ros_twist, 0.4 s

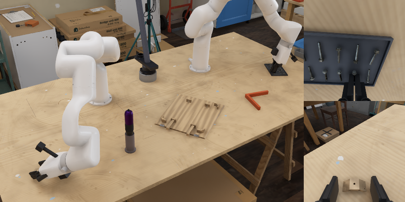R 434 -756 26, -67 -56 -48, -64 77 0, 54. L 337 657 31, -12 -23 -97, 89 -45 0, 2. Camera 1516 -924 983, -71 45 -54, 53 85 0

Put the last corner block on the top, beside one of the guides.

right_twist: {linear: {x: -0.001, y: -0.001, z: -0.004}, angular: {x: 0.00, y: 0.00, z: 0.00}}
right_gripper: {position: 0.014}
left_twist: {linear: {x: 0.000, y: 0.000, z: 0.000}, angular: {x: 0.00, y: 0.00, z: 0.00}}
left_gripper: {position: 0.000}
